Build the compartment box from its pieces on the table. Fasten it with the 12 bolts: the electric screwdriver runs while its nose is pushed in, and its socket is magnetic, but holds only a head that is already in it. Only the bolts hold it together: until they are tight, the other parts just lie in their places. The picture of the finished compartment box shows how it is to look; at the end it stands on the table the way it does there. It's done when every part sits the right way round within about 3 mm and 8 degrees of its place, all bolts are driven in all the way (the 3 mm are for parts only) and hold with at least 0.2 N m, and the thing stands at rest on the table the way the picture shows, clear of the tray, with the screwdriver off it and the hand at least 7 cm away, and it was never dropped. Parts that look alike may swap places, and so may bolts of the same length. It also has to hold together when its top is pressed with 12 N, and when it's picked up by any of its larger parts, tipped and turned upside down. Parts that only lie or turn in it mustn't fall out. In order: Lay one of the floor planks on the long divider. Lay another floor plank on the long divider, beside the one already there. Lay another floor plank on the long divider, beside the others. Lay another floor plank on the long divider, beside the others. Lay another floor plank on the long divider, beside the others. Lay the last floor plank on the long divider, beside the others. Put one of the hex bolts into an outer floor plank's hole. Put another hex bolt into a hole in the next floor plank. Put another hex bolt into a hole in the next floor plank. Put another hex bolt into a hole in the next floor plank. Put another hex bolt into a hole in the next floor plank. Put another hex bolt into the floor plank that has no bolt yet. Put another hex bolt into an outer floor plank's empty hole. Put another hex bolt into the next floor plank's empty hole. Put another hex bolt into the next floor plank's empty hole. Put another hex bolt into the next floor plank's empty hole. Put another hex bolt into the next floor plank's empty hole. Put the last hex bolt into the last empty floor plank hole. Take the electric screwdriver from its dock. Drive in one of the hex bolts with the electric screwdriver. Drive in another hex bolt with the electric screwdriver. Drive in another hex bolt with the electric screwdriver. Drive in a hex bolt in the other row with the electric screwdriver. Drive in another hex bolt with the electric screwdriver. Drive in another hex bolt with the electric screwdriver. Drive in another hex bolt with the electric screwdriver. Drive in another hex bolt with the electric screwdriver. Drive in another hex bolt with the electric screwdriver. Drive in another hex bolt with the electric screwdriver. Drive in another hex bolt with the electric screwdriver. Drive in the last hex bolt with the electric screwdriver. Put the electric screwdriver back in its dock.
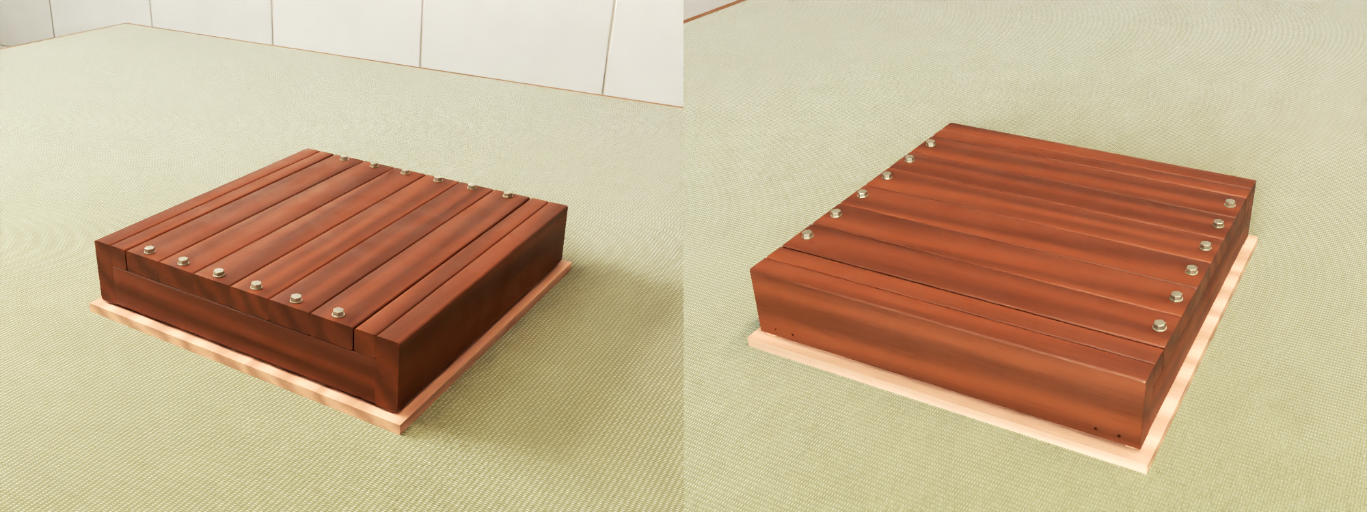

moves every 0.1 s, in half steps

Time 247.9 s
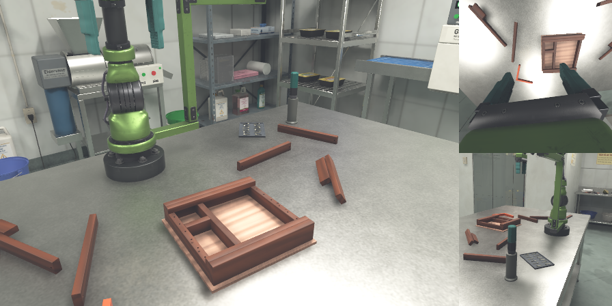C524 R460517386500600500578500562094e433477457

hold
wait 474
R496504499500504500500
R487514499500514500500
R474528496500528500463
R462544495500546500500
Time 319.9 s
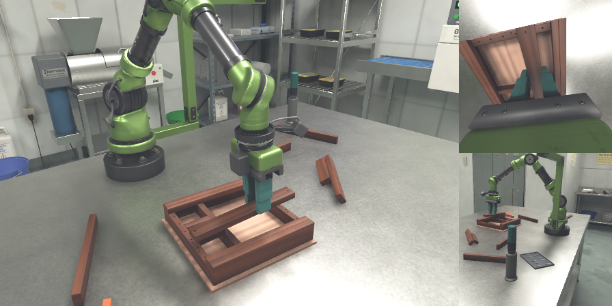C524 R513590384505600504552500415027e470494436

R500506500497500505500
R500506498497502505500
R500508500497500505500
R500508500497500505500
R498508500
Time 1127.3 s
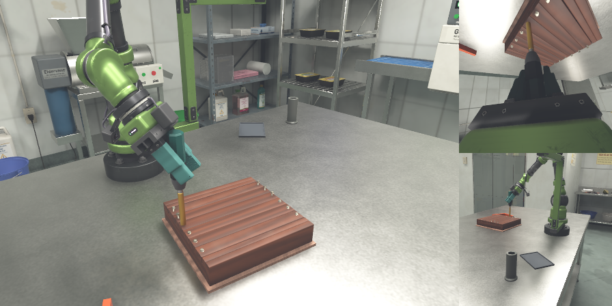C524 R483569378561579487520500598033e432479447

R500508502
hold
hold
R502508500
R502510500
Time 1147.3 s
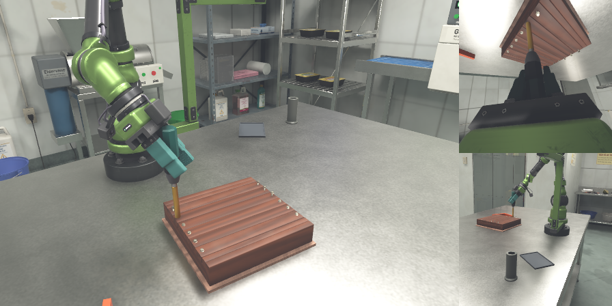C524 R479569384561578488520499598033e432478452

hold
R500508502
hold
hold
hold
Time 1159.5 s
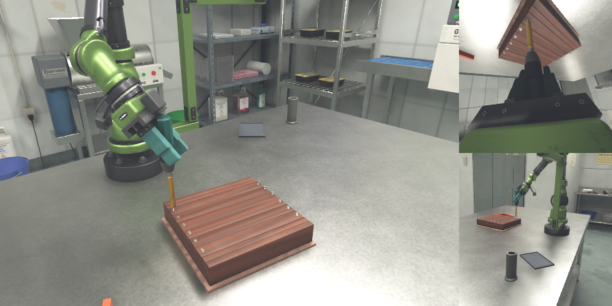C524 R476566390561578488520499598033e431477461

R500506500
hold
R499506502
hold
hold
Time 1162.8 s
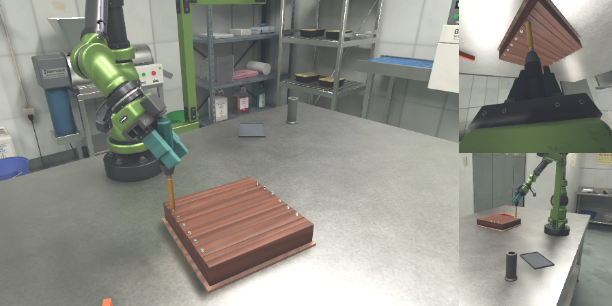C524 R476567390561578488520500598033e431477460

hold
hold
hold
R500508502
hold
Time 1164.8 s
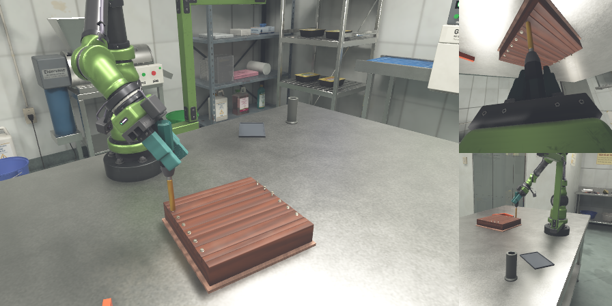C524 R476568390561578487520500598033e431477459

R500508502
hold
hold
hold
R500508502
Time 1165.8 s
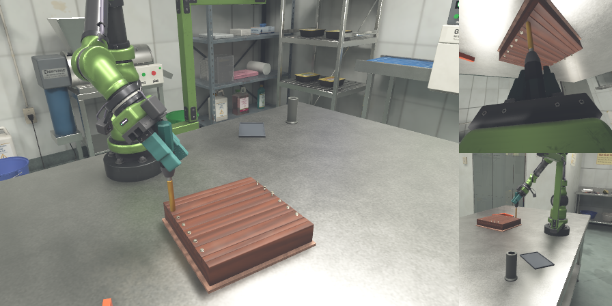C524 R476569390561578488520500598033e431477459

hold
hold
R500508502
hold
hold
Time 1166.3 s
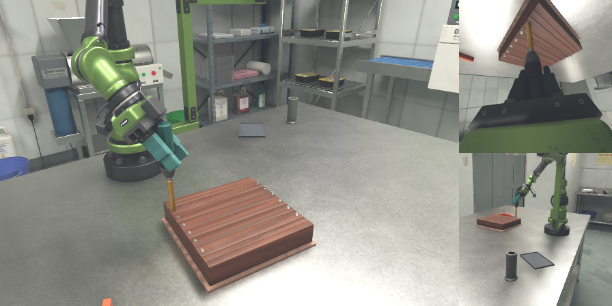C524 R476569390561578488519500598033e431477459

hold
R500508502
hold
hold
R500508502
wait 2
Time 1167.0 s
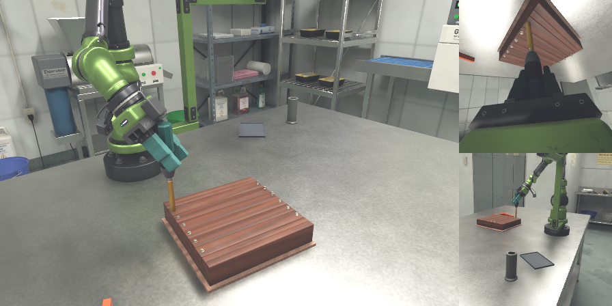C524 R476569390561578488520500598033e431477459

hold
hold
R500510502
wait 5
R500506502
R500500500
R500496500
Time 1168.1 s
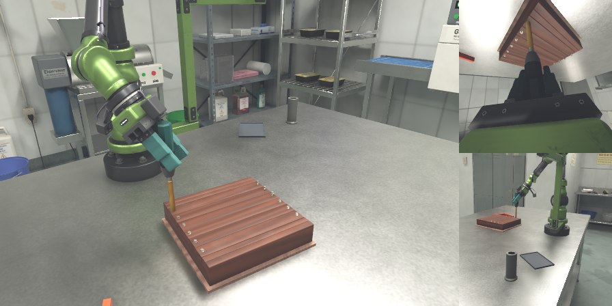C524 R476568390561578488520500598033e431477459

R500494500
R500492500
R500490500
hold
R500498500
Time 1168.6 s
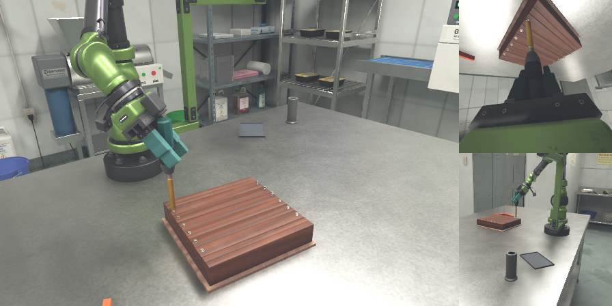C524 R476567390561578488520500598033e431477460

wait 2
R500498500
R500496500
hold
R500496500
hold
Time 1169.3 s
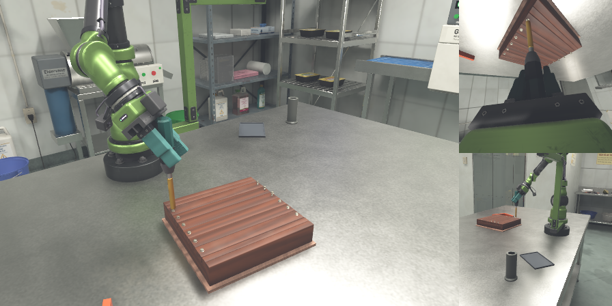C524 R476566390561578488520500598033e431477460

R498496500
R498496500
hold
R500496500
hold
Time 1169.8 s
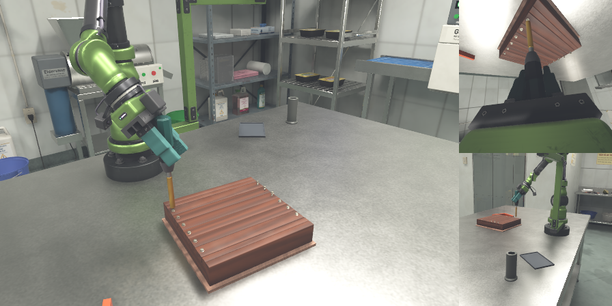C524 R476566390561578488520500598033e431477461

hold
R500498500
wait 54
R505496503
R512492507
R528490516
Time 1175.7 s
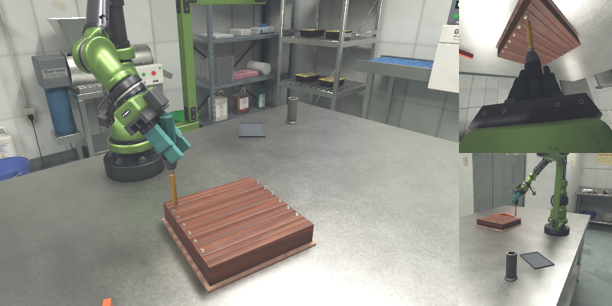C524 R478565391561578488520500598033e431477462

R545490524
R563490534
R578492543
R587494547
R588494549
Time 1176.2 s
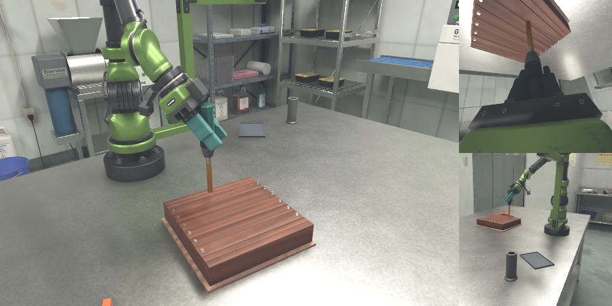C524 R497563401561578488520500598033e431477467

R588494551
R588492549
R580494545
R569494541
R552496531
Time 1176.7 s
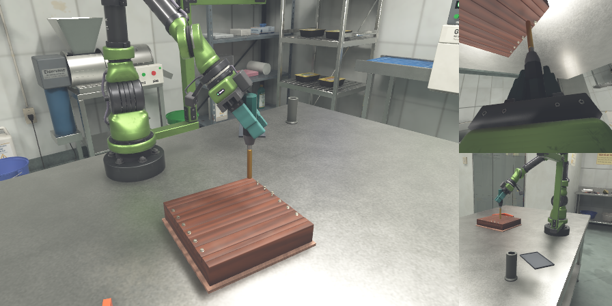C524 R518562414561578488520500598033e433477466

R536496520
R519498510
hold
hold
hold
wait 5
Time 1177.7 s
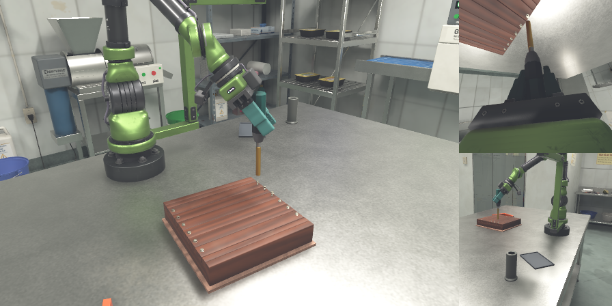C524 R521562415561578488520500598033e434477464

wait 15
R500502500
R500504500
R498508500
R499510502
R500510502
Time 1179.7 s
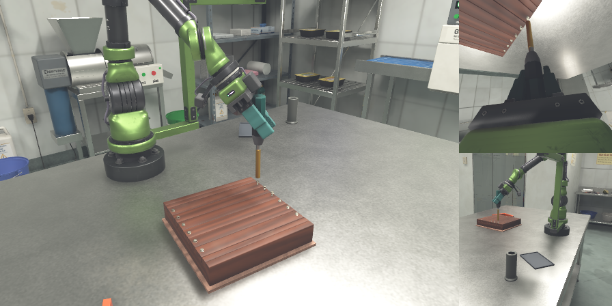C524 R521564416561578488520500598033e434477464

R500508500
R498506500
R498504500
hold
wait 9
R500502500
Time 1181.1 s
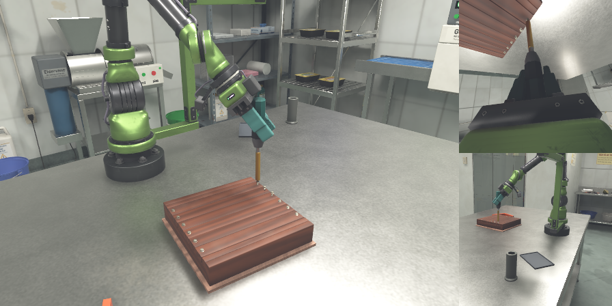C524 R521565416561578488520500598033e435477463

R500506500
R500508500
R500506500
R498508500
hold
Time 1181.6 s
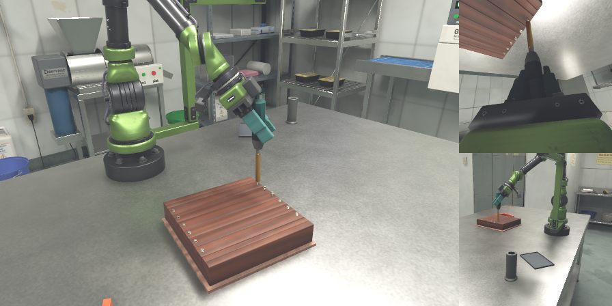C524 R521566416561578488520500598033e435477462

hold
hold
hold
hold
R500504502
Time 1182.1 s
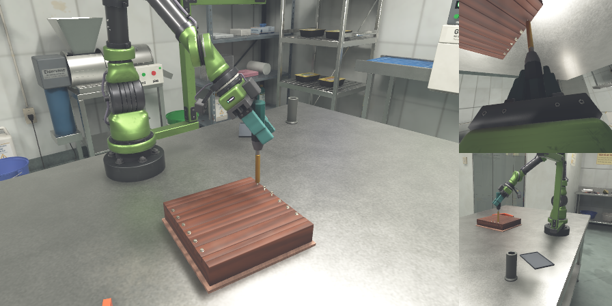C524 R521566416561578488520500598033e435477462

hold
R500506502
R500506500500500500500
hold
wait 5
R500506500
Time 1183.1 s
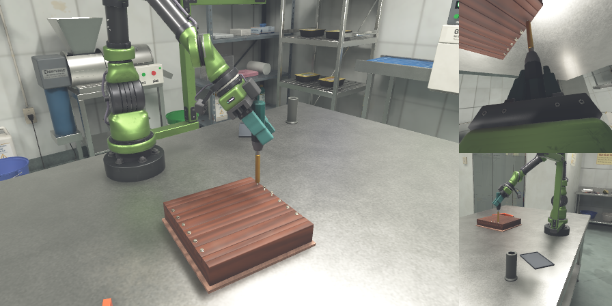C524 R521567416561578488520500598033e435477462

R500508500
hold
R500508502
hold
R500508500
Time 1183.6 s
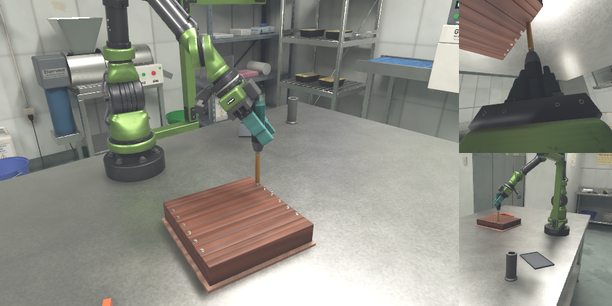C524 R521567416561578487520500598033e435477461

R500508500
hold
R500508500
hold
R500508500
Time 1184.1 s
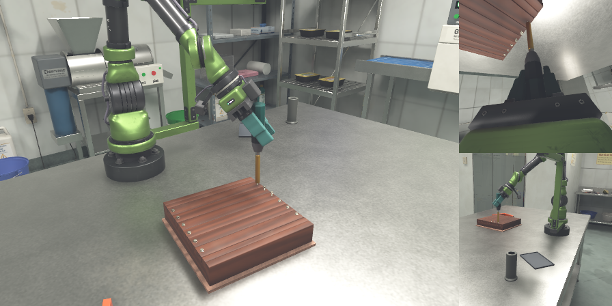C524 R521568416561578488520500598033e435477461

hold
hold
hold
hold
R500508502
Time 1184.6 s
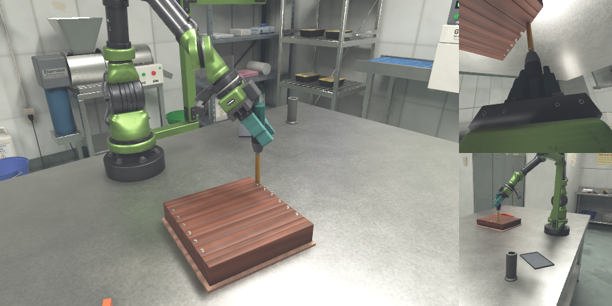C524 R521568416561578488520500598033e435477461

hold
hold
R500508500
hold
R500508500
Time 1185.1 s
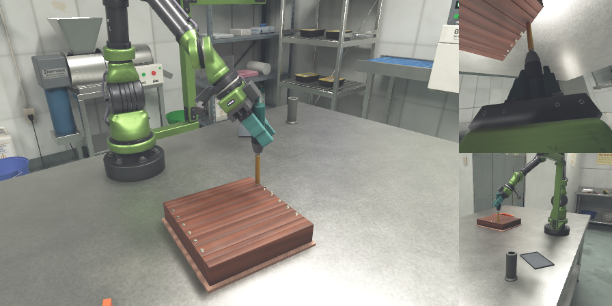C524 R521568416561578488520500598033e436477461

hold
R500508502
hold
R500508502
hold
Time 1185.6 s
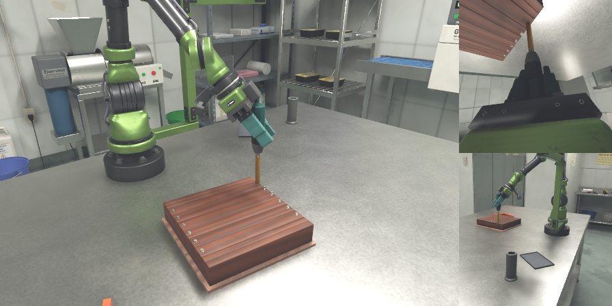C524 R521568416561578487520500598033e436477461

R500508500
hold
R500508500
hold
hold
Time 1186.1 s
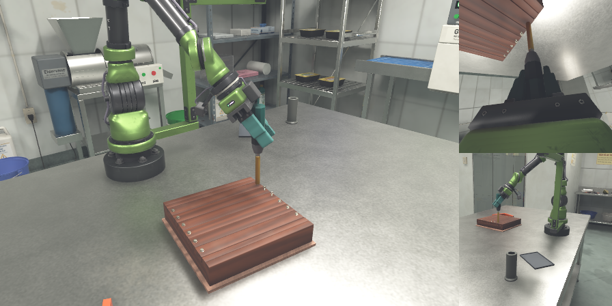C524 R521568416561578488520500598033e436477460

R500508502
hold
hold
hold
R500508500
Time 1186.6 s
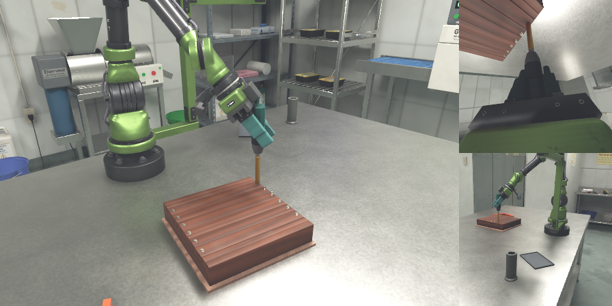C524 R521569416561578487520500598033e436477460

hold
R500508500
hold
hold
R500508502
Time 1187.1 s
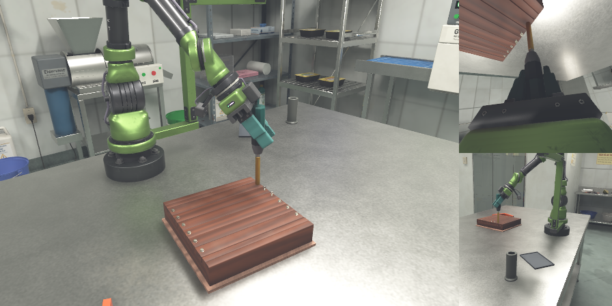C524 R521569416561578488520500598033e436477460

hold
hold
R500508500
hold
R500508500
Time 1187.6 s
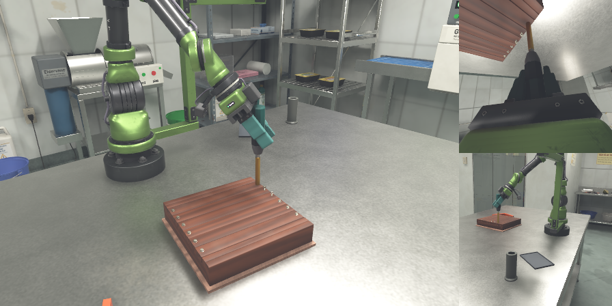C524 R521569416561578488520500598033e436477460

hold
R500508502
hold
R500510500
hold
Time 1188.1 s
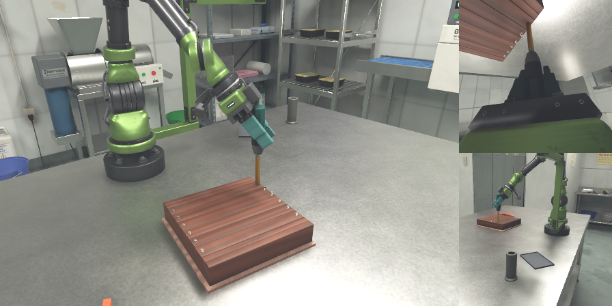C524 R521569416561578488520500598033e436477460

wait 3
R500506502
R500500502
R500494502
R500492500
R500492500
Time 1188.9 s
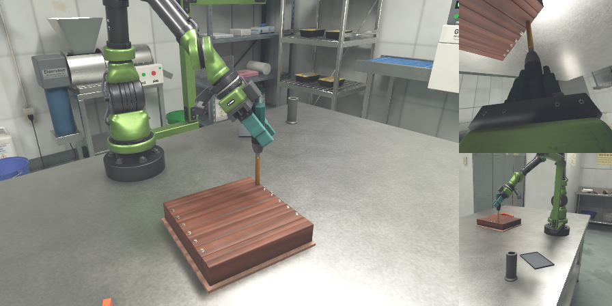C524 R521568416561578488520500598033e436477461

R500490500
hold
R500500500
hold
R500500500
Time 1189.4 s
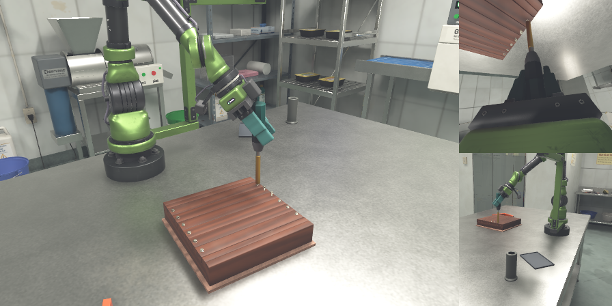C524 R521567416561578488520500598033e435477461

hold
R500496500
hold
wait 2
R498498500
hold
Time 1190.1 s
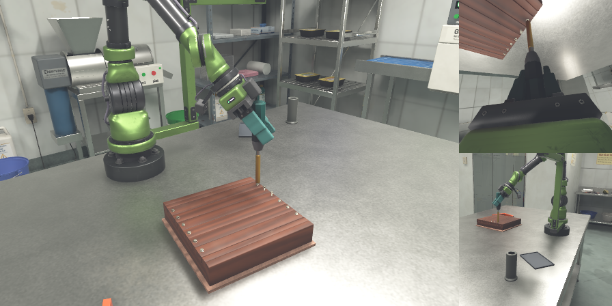C524 R521567416561578488520500598033e435477462

R500498500
R500498500
R500496500
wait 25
R500498500
R500494498
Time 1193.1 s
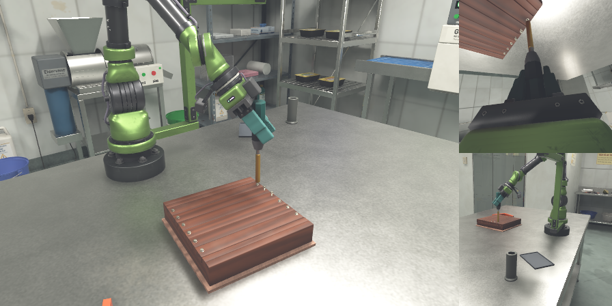C524 R521566416561578488520500598033e435477462

R501490496
R504488491
R509488484
R513494476
R513498476
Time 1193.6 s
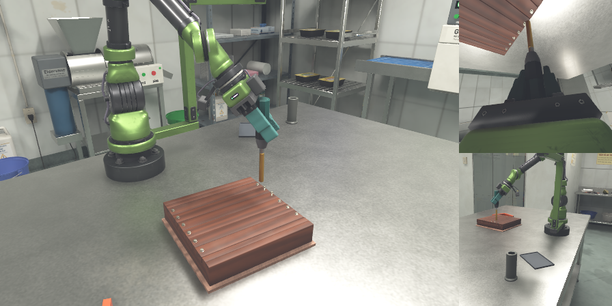C524 R523564412561578488520500598033e436477460

R510502481
R507504488
R504504493
hold
hold
R498500500
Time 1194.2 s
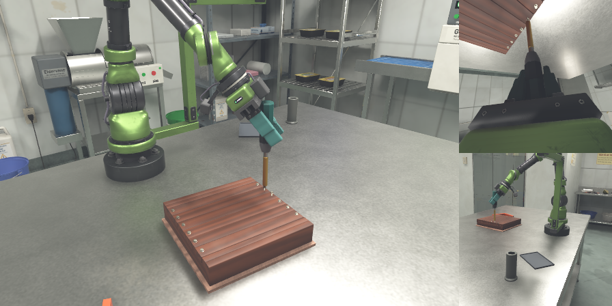C524 R525565409561578488520500598033e438478456

hold
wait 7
R500502500
R500504500
R500506500
R500506500
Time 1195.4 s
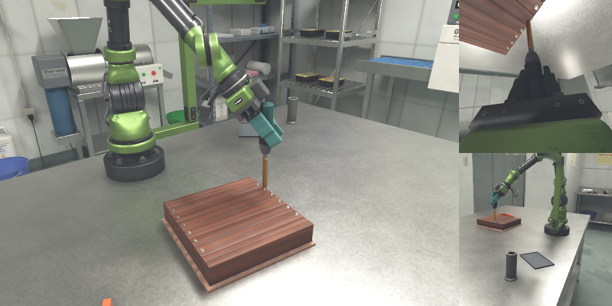C524 R525566409561578487520500598033e438478456

hold
R500506502
hold
hold
hold
R500506500
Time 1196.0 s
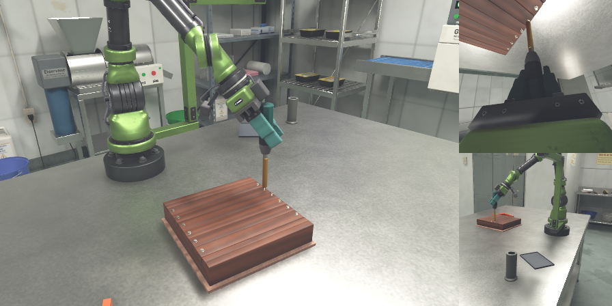C524 R525566409561578487520500598033e438478456

hold
hold
hold
hold
hold
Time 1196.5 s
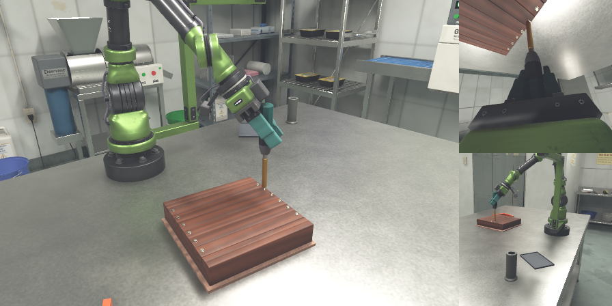C524 R524566409561578487520500598033e438478456

hold
hold
hold
hold
hold
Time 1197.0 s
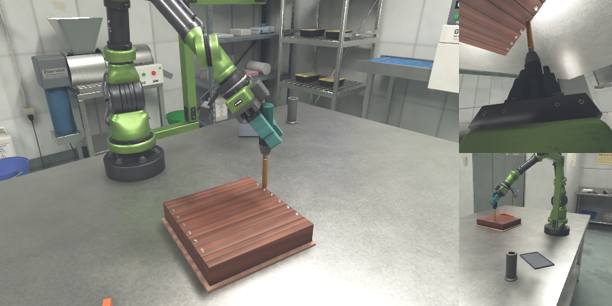C524 R525566410561578488520500598033e438478456

R502506500
hold
hold
R502504500
R502506500
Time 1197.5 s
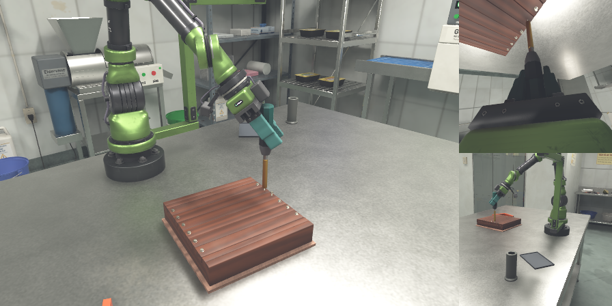C524 R525567409561579488520500598033e438478455

hold
hold
hold
hold
hold
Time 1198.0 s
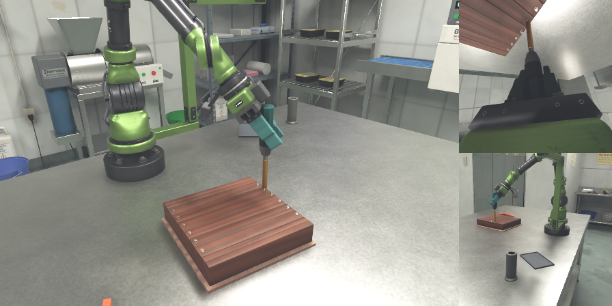C524 R525567409561579488520500598033e438478455

hold
R502506500
R502508500
hold
hold
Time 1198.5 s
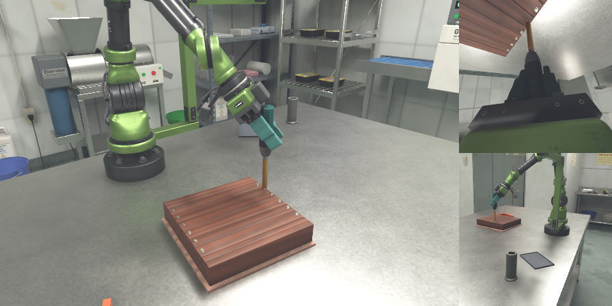C524 R525567409561579488520500598033e438478455

R502508500
hold
hold
hold
R502508500
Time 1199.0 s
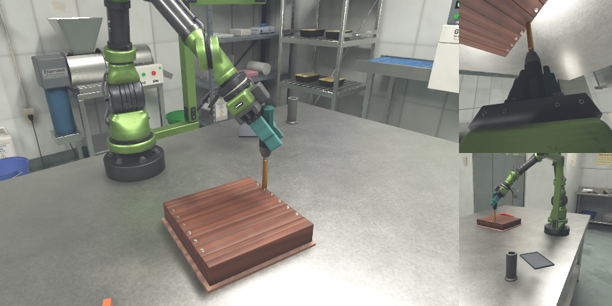C524 R525568409561579488520500598033e439478455

hold
hold
hold
hold
hold
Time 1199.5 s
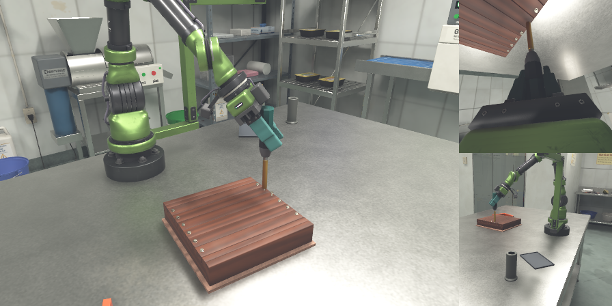C524 R525568409561579488520500598033e439478455

hold
hold
R502508500
hold
hold
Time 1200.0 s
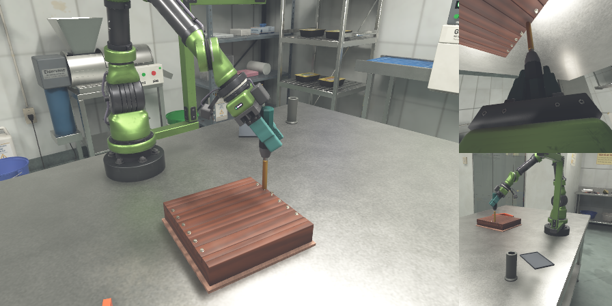C524 R525568409561579488520500598033e439478455

hold
hold
R502508500
hold
hold
